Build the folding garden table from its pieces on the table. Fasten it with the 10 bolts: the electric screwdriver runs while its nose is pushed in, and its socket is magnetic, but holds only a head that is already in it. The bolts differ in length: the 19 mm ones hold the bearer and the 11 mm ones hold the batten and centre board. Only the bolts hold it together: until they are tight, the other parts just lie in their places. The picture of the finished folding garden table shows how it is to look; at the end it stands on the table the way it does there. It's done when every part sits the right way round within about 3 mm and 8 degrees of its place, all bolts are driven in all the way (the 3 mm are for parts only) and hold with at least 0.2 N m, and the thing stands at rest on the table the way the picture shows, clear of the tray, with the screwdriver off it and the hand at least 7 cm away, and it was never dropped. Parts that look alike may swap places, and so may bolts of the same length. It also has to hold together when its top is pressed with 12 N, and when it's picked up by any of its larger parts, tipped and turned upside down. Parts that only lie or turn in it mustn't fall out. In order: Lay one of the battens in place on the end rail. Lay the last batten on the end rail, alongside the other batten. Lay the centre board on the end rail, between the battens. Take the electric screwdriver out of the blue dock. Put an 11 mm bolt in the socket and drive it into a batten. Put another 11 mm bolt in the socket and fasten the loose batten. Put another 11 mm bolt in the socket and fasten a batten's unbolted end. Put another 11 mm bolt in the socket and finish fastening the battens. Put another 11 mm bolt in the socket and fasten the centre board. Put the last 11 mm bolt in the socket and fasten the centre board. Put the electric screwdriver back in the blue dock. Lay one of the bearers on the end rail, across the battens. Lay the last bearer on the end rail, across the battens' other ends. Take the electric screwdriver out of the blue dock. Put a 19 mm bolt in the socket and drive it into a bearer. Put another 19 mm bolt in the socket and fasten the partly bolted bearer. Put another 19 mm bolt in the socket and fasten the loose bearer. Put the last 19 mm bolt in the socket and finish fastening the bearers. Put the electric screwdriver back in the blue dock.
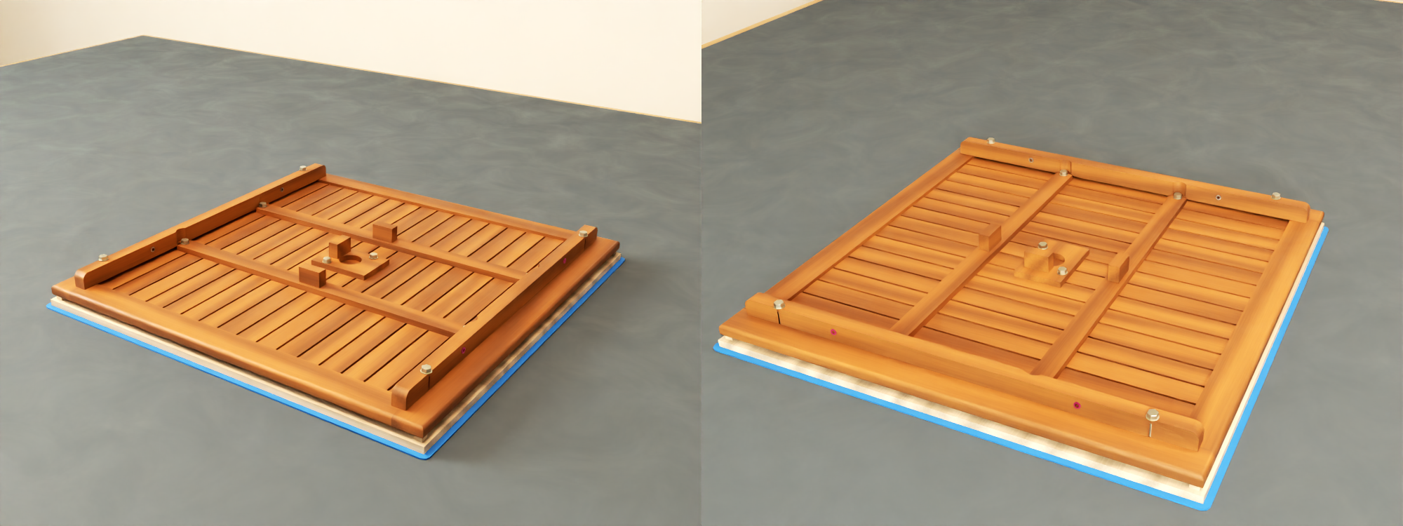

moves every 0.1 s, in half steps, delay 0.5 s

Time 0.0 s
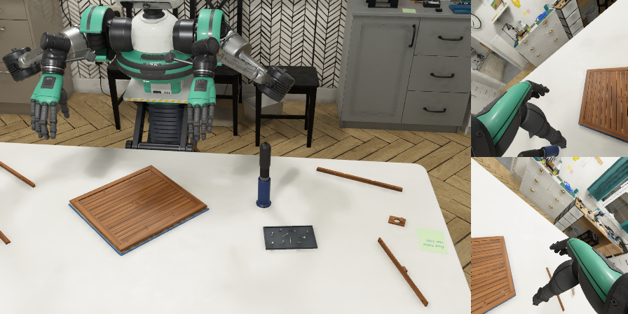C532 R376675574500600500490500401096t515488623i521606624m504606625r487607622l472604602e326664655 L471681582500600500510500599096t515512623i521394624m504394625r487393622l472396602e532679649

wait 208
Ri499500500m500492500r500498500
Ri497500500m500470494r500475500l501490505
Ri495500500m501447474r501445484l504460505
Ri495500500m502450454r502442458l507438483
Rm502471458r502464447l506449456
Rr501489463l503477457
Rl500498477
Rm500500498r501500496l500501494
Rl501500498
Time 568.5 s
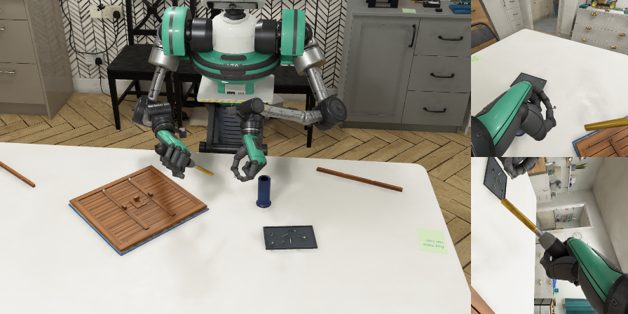C532 R455706550479568430581471448000t536565602i520537570m505535570r491530567l479528566e421714667 L500722574449582474437485576000t518461606i519448608m507455563r490458557l478458552e577707648

R534520496508488488500
R530516512504494493500e500500500
R524512518m500508485
R515506514t497505497
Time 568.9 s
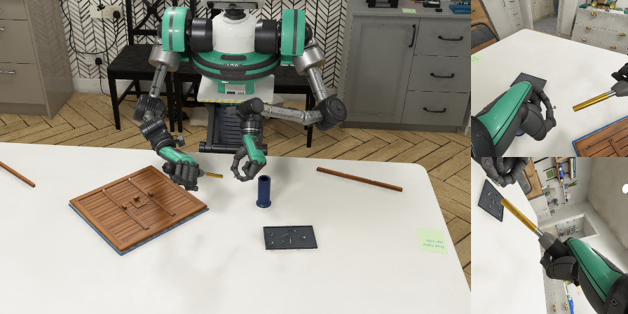C532 R466711539504576435584462460000t536565602i520537570m505535570r491530567l479528566e425706656 L500722574449582474437485576000t518461606i519448608m507455563r490458557l478458552e577707648

hold
hold
R499496502502500501500
hold
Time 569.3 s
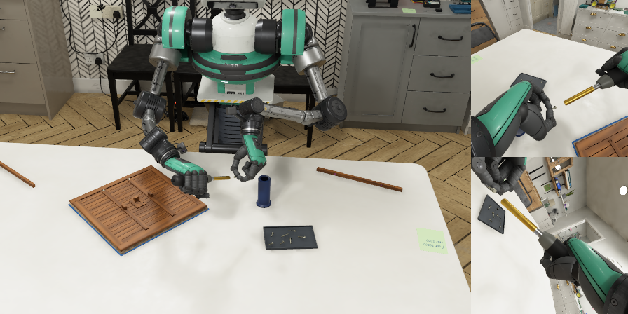C532 R474716536517578440583456466000t536565602i520537570m505535570r491530567l479528566e426702651 L500722574449582474437484576000t518461606i519448608m507455563r490458557l478458552e577706648

hold
Rl499513481
Rt498505497m501508486r499511484
hold
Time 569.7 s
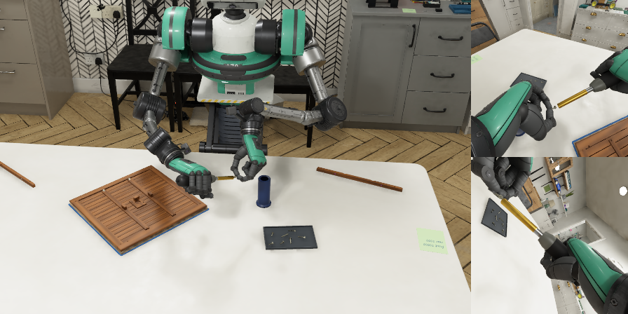C532 R476717538517578440583456466000t535565602i520537570m505535570r491530567l479528566e426703653 L500722574449582474437484576000t518461606i519448608m507455563r490458557l478458552e577707648

hold
hold
hold
Rm500508486
hold
Ri500507486
hold
hold
hold
Rl498512481
Rm499508486
hold
hold
Rt499505497
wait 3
Rm500508486
hold
hold
Rl499513481
hold
Rt498504497 Li500503498
Ri500506486
Lt502495497
hold
hold
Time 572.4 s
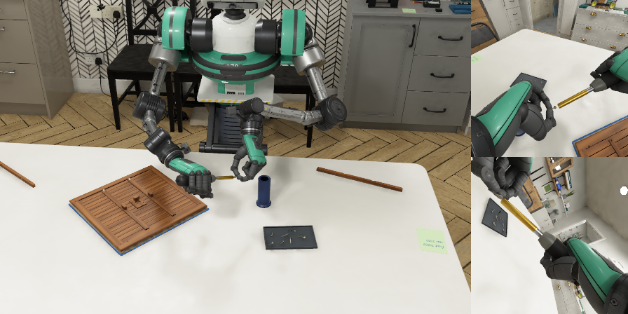C532 R475717538517579441583457466000t536565602i520537570m505535570r491530567l479528566e426703652 L500722574449582474437484576000t518461606i519448608m507455563r490458557l478458552e577707648

Rm501508486
R500496500
R495494497
R487492491t498504498 Lt500496497
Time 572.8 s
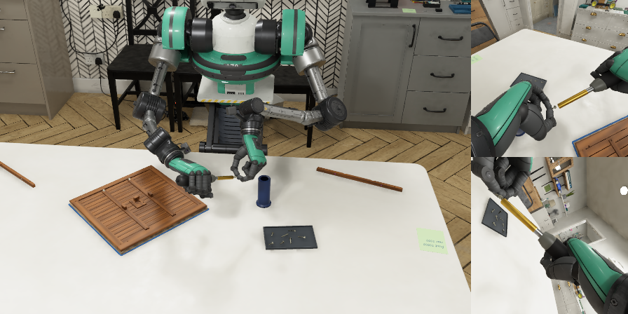C532 R475717538517579441583457466000t536565601i520537570m505535570r491530567l479528566e426703652 L500722574449582474437484576000t519461606i519448608m507455563r490458557l478458552e577707648

R471494486
R457504486504504498500m500508486l498513482
R445522493509510494500
R438544503515514491500
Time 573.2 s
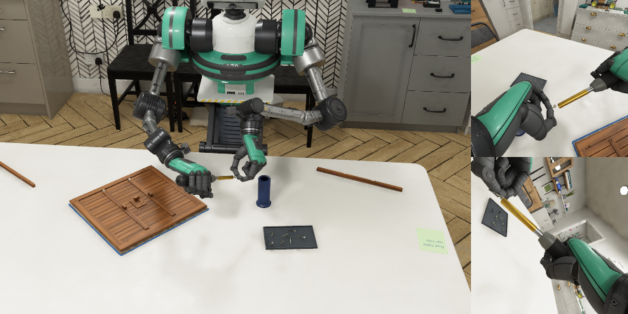C532 R475717538517579441583457466000t536565601i520537570m506535570r491530567l479528566e426703652 L500722574449582474437484576000t519461606i519448608m507455563r490458557l478458552e577707648

R440556509520520487500
R447558508523524484500
R457558508525524483500l498512481
R462556507525524483500
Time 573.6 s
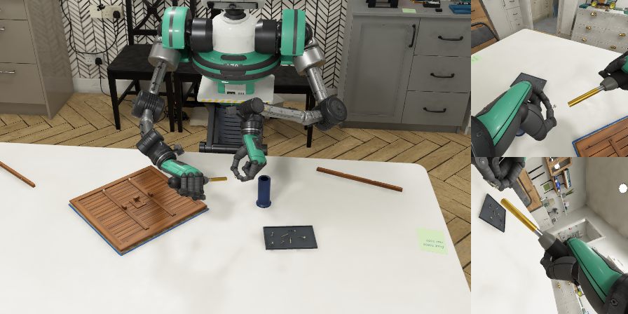C532 R469717535517579441582456464000t536565602i520537570m506535570r491530567l479528567e425701651 L500722574449582474437484576000t519461606i519448608m507455563r490458557l478458552e577707648

R468550505525524483500m499508486r499510483
R473544504521522485500
R482530502516518489500
R489518502512512493500
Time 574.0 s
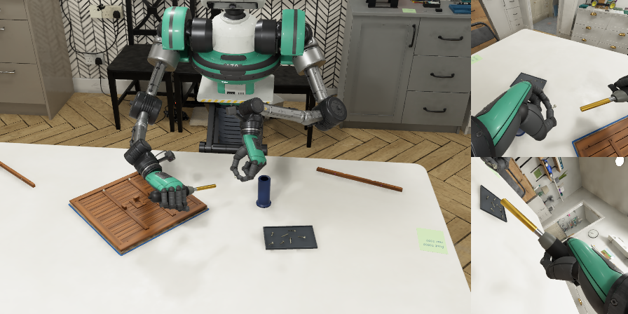C532 R459727537517584449573455450000t536565602i520537570m506535570r491530568l479528567e422703654 L500722574449582474437484576000t519461606i519448608m507455563r490458557l478458552e577707648

R494506501
Rt498505498
Rm500508486
hold
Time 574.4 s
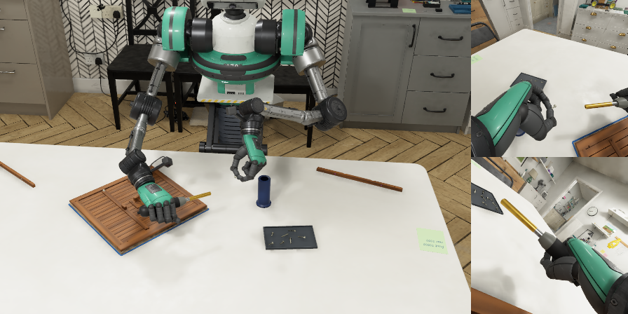C532 R452739538521590462557457430000t536565602i520537570m505535570r491530567l479528566e422705655 L500722574449582474437484576000t519461606i519448608m507455563r490458557l478458552e577707648

Rl499513481
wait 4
Rt498505496
hold
hold
Rt498505497m501508486
hold
hold
hold
